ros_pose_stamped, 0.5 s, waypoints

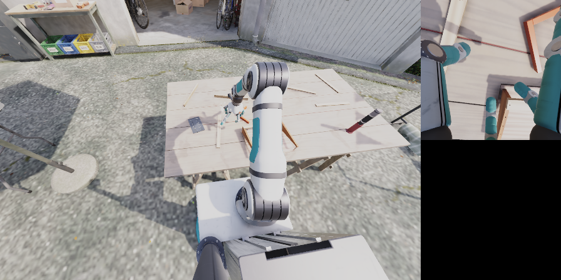R 678 -90 873, 13 -5 -99, -65 -76 -5, 86, tips 0 -57 147, 112 -36 130, 28 38 147, -28 39 147, -110 -36 132. Base. Head -8 58. Camera 11 177 1655, 52 -7 -85, -14 -99 0
pose: {position: {x: 0.6779, y: -0.0898, z: 0.8731}, orientation: {x: -0.936, y: 0.346, z: -0.069, w: 0.000}}
gripper: {position: 0.0856}
thumb: {thumb_x: 0.0000, thumb_y: -0.0574, thumb_z: 0.1467}
index: {index_x: 0.1116, index_y: -0.0364, index_z: 0.1303}
middle: {middle_x: 0.0277, middle_y: 0.0383, middle_z: 0.1466}
ring: {ring_x: -0.0278, ring_y: 0.0387, ring_z: 0.1466}
little: {little_x: -0.1103, little_y: -0.0358, little_z: 0.1316}
base: {forward: 0.0000, left: 0.0000, turn_left: 0.000}
head: {pan: -0.140, tilt: 1.012}

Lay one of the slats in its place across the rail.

pose: {position: {x: 0.6995, y: 0.0082, z: 0.8610}, orientation: {x: -0.978, y: 0.136, z: -0.155, w: -0.016}}
gripper: {position: 0.0532}
thumb: {thumb_x: 0.0000, thumb_y: -0.0375, thumb_z: 0.1390}
index: {index_x: 0.1142, index_y: -0.0363, index_z: 0.1283}
middle: {middle_x: 0.0187, middle_y: 0.0259, middle_z: 0.1333}
ring: {ring_x: -0.0188, ring_y: 0.0259, ring_z: 0.1332}
little: {little_x: -0.1128, little_y: -0.0366, little_z: 0.1291}
base: {forward: 0.0006, left: -0.0004, turn_left: 0.001}
head: {pan: -0.143, tilt: 1.010}
